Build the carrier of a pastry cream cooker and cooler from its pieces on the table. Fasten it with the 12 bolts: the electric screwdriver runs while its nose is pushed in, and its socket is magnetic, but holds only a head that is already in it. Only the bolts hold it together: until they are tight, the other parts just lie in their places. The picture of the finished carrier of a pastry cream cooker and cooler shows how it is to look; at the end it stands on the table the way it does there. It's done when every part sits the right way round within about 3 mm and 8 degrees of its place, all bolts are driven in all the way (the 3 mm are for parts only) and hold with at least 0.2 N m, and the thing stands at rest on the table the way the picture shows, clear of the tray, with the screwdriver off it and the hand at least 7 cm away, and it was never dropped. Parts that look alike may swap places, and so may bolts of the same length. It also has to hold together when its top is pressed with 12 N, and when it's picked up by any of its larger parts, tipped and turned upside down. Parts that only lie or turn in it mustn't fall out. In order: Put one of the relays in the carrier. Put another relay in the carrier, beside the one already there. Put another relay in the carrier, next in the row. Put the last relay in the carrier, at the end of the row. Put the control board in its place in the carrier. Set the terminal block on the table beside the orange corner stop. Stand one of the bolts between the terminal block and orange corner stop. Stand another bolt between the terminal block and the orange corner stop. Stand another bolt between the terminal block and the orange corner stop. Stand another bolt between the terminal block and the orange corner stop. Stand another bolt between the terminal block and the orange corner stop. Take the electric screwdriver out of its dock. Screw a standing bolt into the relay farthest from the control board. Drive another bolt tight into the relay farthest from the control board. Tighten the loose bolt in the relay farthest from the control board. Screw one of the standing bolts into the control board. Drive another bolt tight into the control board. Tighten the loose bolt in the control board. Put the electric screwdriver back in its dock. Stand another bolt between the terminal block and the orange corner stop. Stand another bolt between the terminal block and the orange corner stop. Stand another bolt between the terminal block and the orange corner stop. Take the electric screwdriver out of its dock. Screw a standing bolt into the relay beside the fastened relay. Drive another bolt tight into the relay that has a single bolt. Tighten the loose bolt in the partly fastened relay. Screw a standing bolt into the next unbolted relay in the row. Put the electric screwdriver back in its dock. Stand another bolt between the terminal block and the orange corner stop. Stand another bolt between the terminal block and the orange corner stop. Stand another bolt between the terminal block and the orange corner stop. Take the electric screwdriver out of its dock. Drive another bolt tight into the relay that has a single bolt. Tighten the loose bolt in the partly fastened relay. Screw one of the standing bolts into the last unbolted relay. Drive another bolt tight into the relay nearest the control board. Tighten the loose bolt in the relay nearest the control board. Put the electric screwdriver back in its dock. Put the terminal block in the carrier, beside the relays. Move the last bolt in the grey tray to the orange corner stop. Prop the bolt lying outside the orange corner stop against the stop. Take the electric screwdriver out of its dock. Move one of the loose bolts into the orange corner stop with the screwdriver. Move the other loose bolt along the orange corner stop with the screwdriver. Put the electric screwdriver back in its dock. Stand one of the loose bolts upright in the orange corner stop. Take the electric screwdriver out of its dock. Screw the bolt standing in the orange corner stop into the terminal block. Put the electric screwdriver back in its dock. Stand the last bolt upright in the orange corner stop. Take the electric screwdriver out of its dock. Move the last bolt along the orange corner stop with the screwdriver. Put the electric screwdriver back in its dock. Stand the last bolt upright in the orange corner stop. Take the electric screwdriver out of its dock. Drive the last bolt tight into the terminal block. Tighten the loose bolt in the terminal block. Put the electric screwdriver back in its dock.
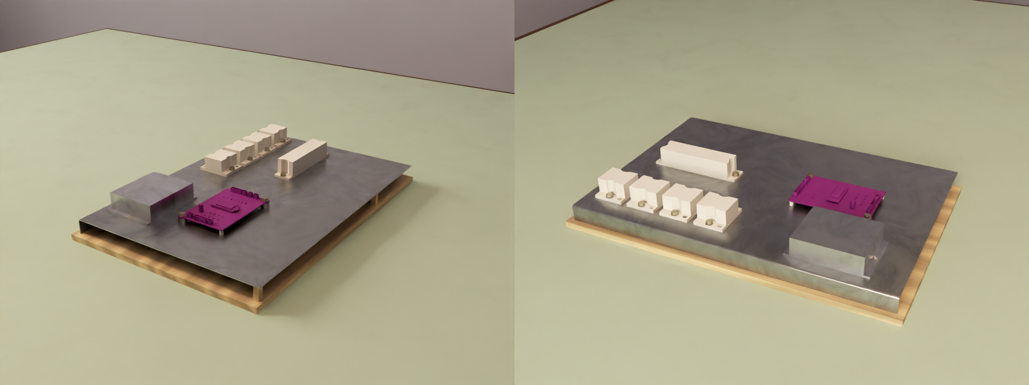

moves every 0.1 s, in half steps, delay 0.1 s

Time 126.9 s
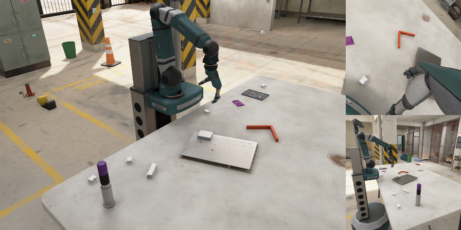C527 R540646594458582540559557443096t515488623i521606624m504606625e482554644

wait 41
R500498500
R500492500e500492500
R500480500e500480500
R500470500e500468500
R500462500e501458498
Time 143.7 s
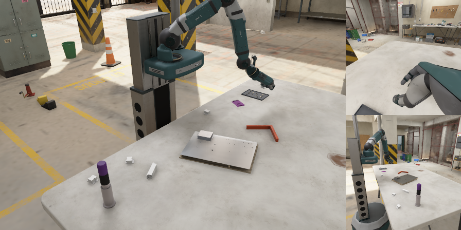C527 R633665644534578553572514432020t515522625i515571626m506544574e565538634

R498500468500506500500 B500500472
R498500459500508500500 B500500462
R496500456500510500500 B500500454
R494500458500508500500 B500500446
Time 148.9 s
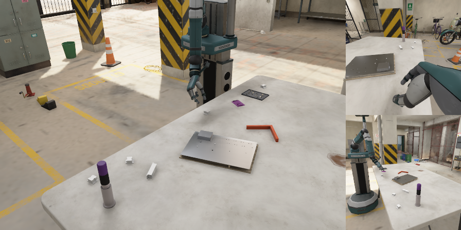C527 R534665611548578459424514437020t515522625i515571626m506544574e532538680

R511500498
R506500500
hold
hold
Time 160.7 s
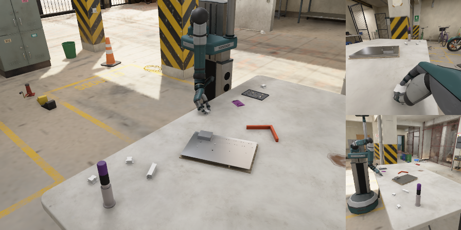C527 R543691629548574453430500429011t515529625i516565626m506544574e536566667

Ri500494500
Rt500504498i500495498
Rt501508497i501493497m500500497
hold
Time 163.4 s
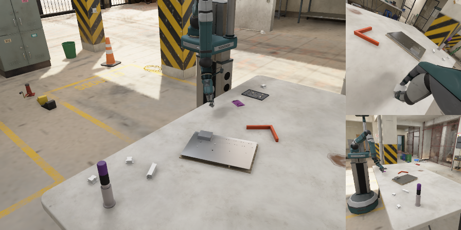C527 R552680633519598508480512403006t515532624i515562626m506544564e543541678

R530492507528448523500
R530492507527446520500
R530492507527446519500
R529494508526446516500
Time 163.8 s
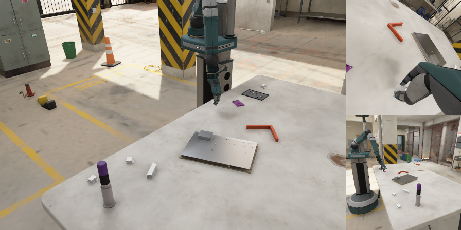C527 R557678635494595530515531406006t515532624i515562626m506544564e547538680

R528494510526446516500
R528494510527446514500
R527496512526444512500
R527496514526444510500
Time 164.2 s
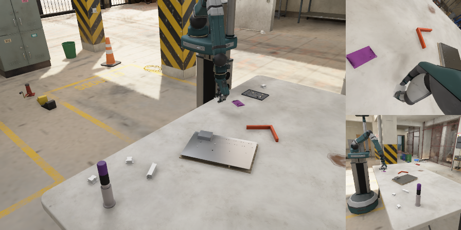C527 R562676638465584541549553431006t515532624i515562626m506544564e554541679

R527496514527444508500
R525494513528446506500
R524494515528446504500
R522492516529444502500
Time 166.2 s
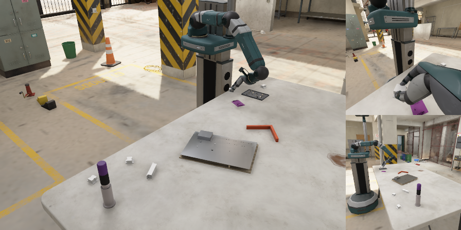C527 R583668651434574515524502597006t515532624i515562626m506544564e580574676

R501500503
hold
hold
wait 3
B500500501
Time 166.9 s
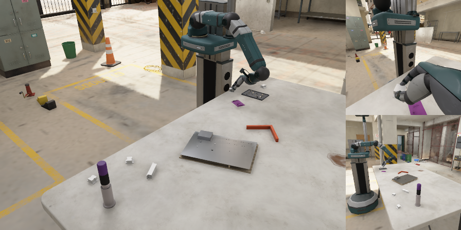C527 R583667652435574516522499597006t515532624i515562626m506544564e580575676

R502500501 B503500505
R509500503500498500500 B507500512
R517500506500494500500t500507498 B511500521
R522500509500494500500 B516500529
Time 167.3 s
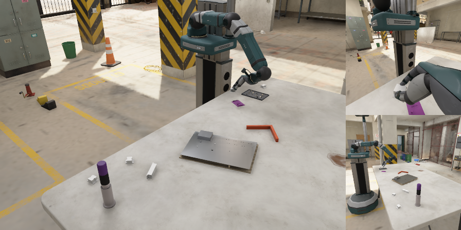C527 R587667652434574512517499599006t515532624i515562626m506544564e582576676

R524500510500494500500 B520501536
R521500511500494500500i501492498 B524501543
R521498512500494500500 B527501549
R519498512501494498500 B530502555
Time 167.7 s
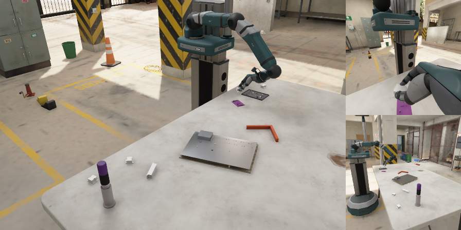C527 R596667653433574502502499600006t515532624i515561626m506544564e587576676

R518500513501494498500 B534502561
R518500513500494500500 B537502565
R512500511500496500500 B539502569
R511500511500496500500 B541503575
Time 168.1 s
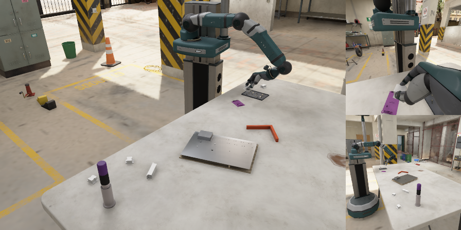C527 R609667656435574484476499597006t515532624i515561626m506544564e595576677

R511500512500496500500 B543503578
R509500511500496500500 B544503580
R505500506 B545504581
R504500505500498500500 B545504582
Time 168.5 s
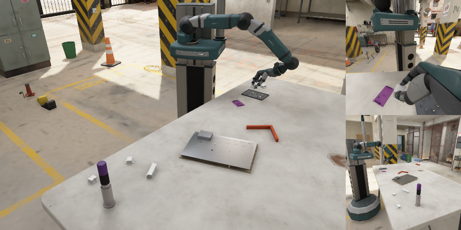C527 R621667662441574467450499587006t515532624i515561626m506544564e601577679

R502500506 B546504582
R500500500 B546504581
B545504579
R498500496 B543504578
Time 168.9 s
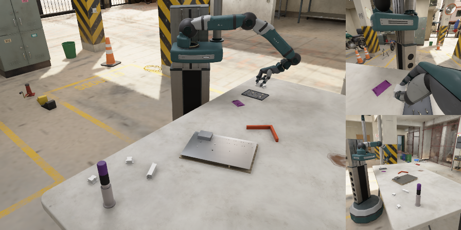C527 R629667669451574453430499571006t515532624i515561626m506544564e606577680

R498500494500502500500 B542504575
R500500492 B540503571
R499500488500502500500t501507499 B538503566
R499500486500504500500 B535503563
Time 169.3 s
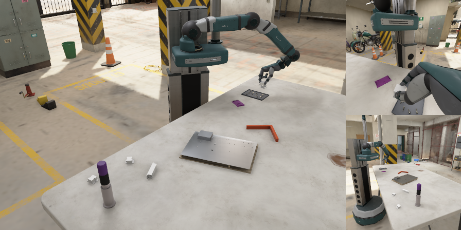C527 R634667674461574445418499557006t515532624i515561626m506544564e609577680

R500498488 B532502558
R501498486500504500500t501508498 B529502550
R501500480500506500500 B526502545
R502500478500506500500 B522502539
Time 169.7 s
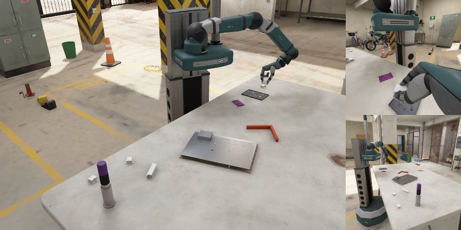C527 R639667676470574440410499544006t515532625i515561626m506544564e614577679

R503500480500506500500 B517501531
R501500478500506500500 B513501524
R502500476500506500500 B509501517
R502498476500506500500 B505501510
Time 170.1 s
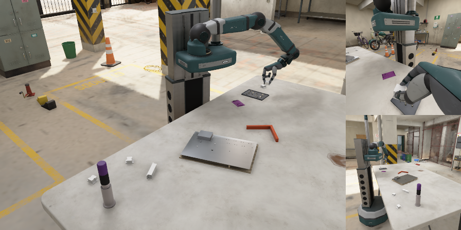C527 R641668674471574439409499541006t515532625i515561626m506544564e617576676

R502498478500506500500 B502501508
R501500490 B500501517
R499500510500498500500 B500501529
R495500526500494500500 B500501531
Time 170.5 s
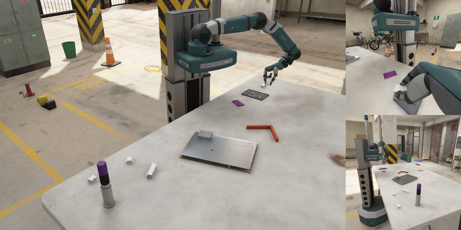C527 R642667674472574439409499541006t515532625i515561626m506544564e617576675

R496500516 B500501519
R502500486500504500500
R506500467500508500500
R505500471500508500500
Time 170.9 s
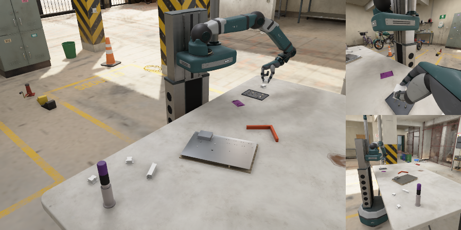C527 R641667680475574437407499536006t515532625i515561626m506544564e616576681

R501498486
hold
hold
R500500500
hold
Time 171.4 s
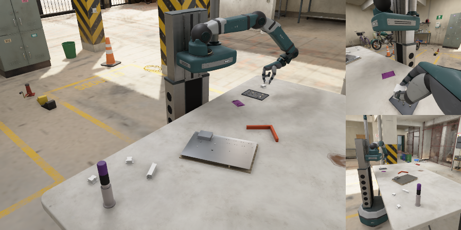C527 R641667677473574438408499538006t515532625i515561626m506544564e617576678

hold
B500500500
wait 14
R501500496
R505502474500506500500
R508502447500514500500
R511504419500520500500
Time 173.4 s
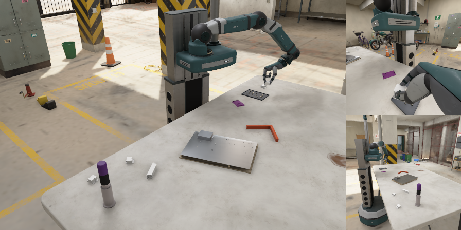C527 R642668672470574440410499543006t515532625i515561626m506544564e618576674

R510504402500526500500
R504504399500526500500
R500504400500526500500
R494502401498528500500
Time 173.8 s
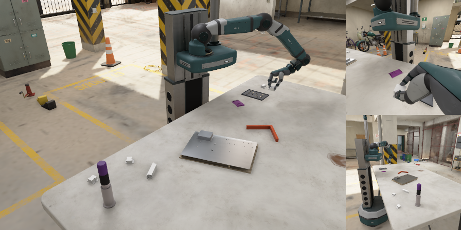C527 R643669650459574447420498560006t515532625i515561626m506544564e621575657

R486502400498528500500
R481502403500526498500
R477500406500526500500
R472500407498526500500
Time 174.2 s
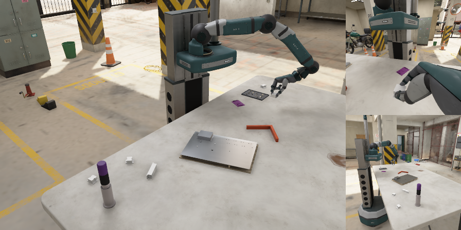C527 R640669630450574456433499574006t515532625i515561626m506544564e621574644

R466500406498528500500
R460500409500528500500
R457502411500526500500
R455502410500528500500
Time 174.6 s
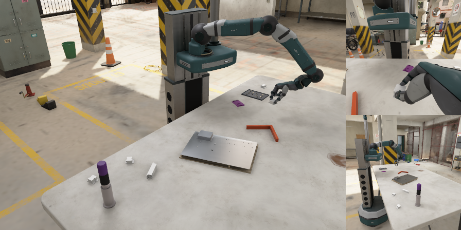C527 R630670607441574469452499588005t515532625i515561626m506544564e616573622

R454500410500528500500
R449500413500528500500
R446502419498528500500
R443502420498528500500
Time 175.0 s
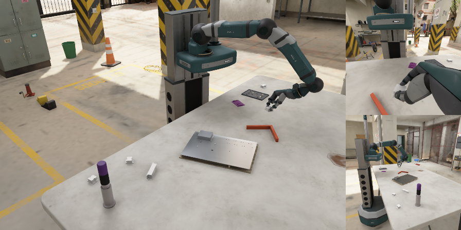C527 R618670588435574482472499596005t515532625i515561626m506544564e608573606

R441502422500528500500
R439500424500526500500
R436498425500526500500
R434498427500528500500
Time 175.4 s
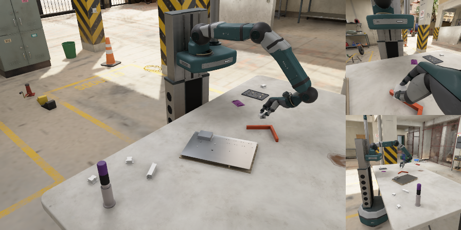C527 R604670571433574496493499600005t515532625i515561626m506544564e597574591

R431502430498528502500
R426506436498528502500
R421508443500526500500
R418512450500526500500
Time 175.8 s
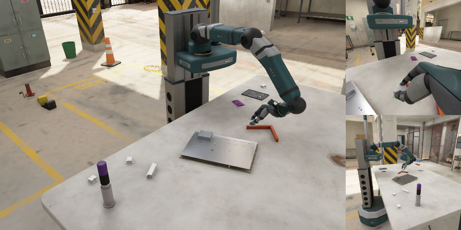C527 R587671557434574510515499599005t515532625i515561626m506544564e583578580

R415516456500526500500
R414522462500526500500
R415526466498524500500
R433532476498520500500
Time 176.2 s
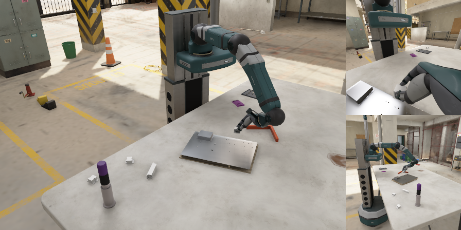C527 R570675549437574522532499595005t515532625i515561626m506544564e572581573

R456534484500512500500
R479532494500506500500
R494526499
R502514500
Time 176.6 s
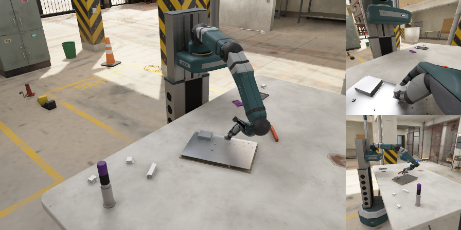C527 R561682546439574527540499592005t515532625i515561626m506544564e563588570

hold
hold
hold
hold
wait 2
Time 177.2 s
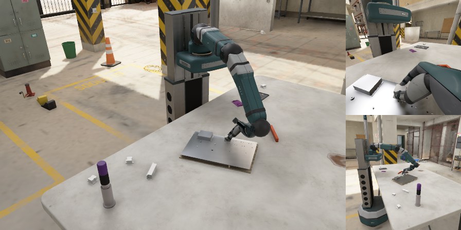C527 R561683546439575527540499592005t515532625i515561626m506544564e563590570

Rt502507498
hold
hold
hold
Rt500507498
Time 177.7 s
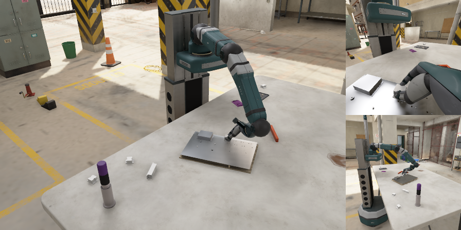C527 R561683546439575527540499592005t516532625i515561626m506544564e563590570

hold
hold
hold
R500502498
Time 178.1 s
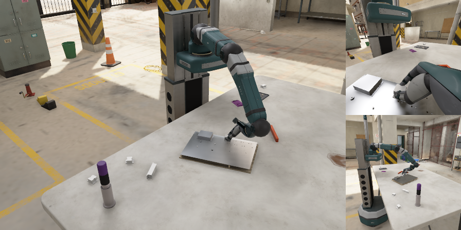C527 R561683546439575527540499592005t515532625i515561626m506544564e563590570

R499508496
R499510496
hold
hold
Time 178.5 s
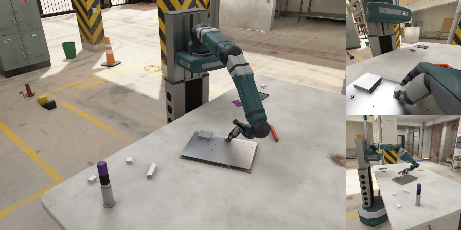C527 R561685545439575527540499592005t515532625i515561626m506544564e563592570

Ri501492497
hold
hold
Ri501492498
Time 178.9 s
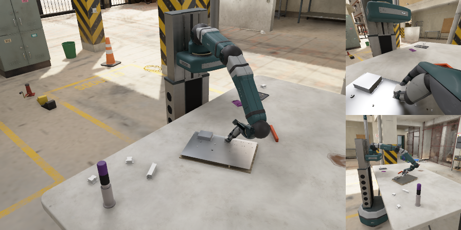C527 R561685545439575527540499592006t515532625i515561625m506544564e563592570

hold
hold
hold
hold
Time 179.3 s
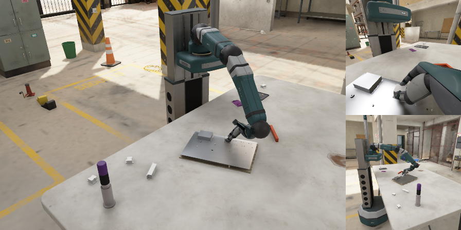C527 R561685545439575527540499592006t515532625i515561626m506544564e563592570

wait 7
R500504500
hold
R500504500
hold
hold
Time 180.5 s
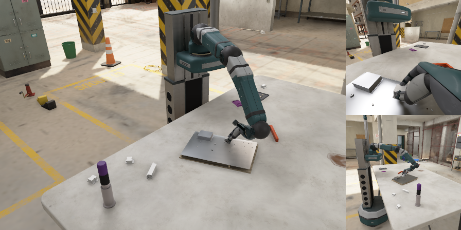C527 R561685545439575527540499592006t515532625i515561626m506544564e563593570

hold
hold
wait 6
R498502500502500500500
R496502499
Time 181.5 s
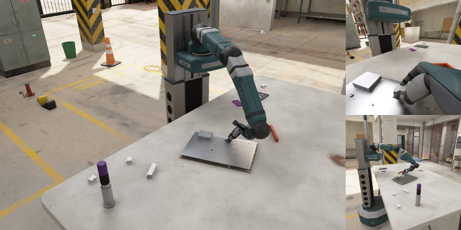C527 R561685545439574527540499592006t515532625i515561626m506544564e563594570

R498502498t500507498
hold
R502502498
hold
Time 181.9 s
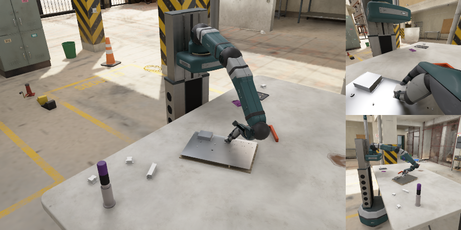C527 R561685545439574528540498592005t515533624i515561626m506544564e563595570

R502502498
R504502501
hold
R502500502
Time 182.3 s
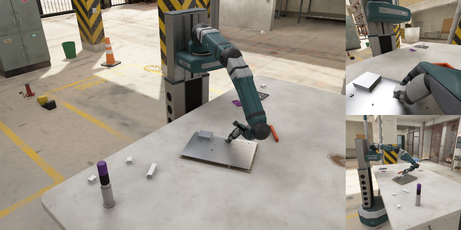C527 R561686545439574528540499592005t516532624i515561626m506544564e563595570

R499500504
R497502504
hold
R498500500
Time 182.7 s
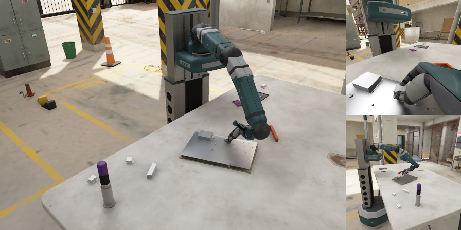C527 R561686546439574527540499592006t515532625i515560625m506544564e563594570

hold
R500502498
R500502498
hold
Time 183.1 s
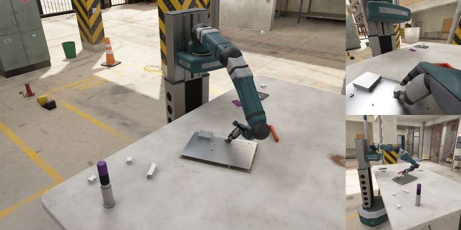C527 R561686545439574528540499592006t515532624i515561626m506544564e563594570

hold
Rt499507499
hold
hold
Rt499507498
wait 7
Rt499505499i501494499
Rt500501500i500498500
Rt500499500i500501500
Rt500497500i500502500
Rt500498500
hold
Rt500497500i500503500
hold
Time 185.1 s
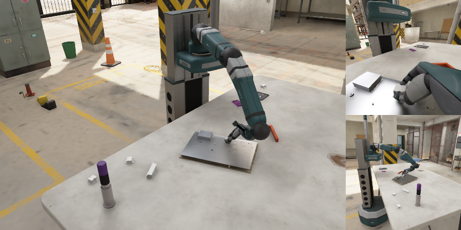C527 R561686545439574528540499592009t515530625i515564626m506544564e563595570

Ri500502500
Rt500500499m500500502
Rt500495499i500504499m500499507
hold
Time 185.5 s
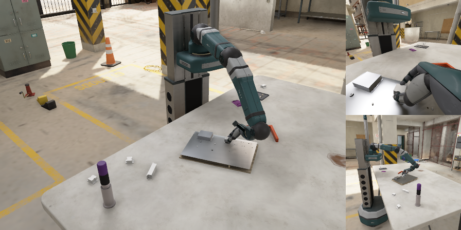C527 R561686545439574528540499592012t515528624i515566626m506544565e563595570

Rt500496500m500500505
Rm500500502
Rm500500502
Rm500500502
Rm500500502
Rm500500502
hold
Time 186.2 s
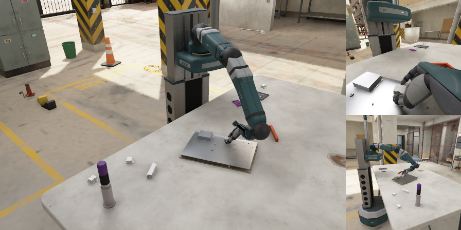C527 R561686545439574528540499592018t515523624i515570625m506543574e563594570

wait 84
Rt500499500i500501500
R498486498498502502500
R497466495495506503500
R488458488486516512500
R476462475474530520500
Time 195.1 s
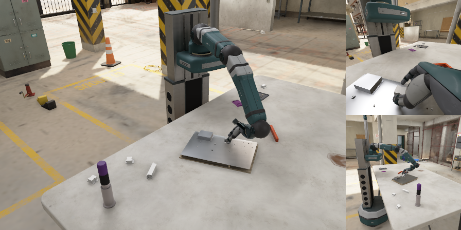C527 R561681545438574527543503590020t515523624i515571625m506543574e562587569

R467470468469540527500
R466478465466544528500
R464482463467548526500
R460484462467550524500
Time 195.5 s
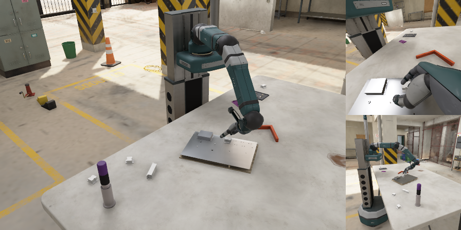C527 R555676539433568529561529573020t515522624i515571625m506543574e557579568

R456486465469550523500
R454488465469552523500
R450492464472554521500
R446496462474554520500
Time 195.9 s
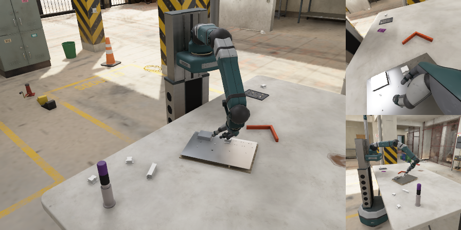C527 R545672531434564540575555536020t515522624i515571625m506543574e548572568

R440496462474554518500
R437496466474556518500
R436498470475558516500
R436498472477556516500
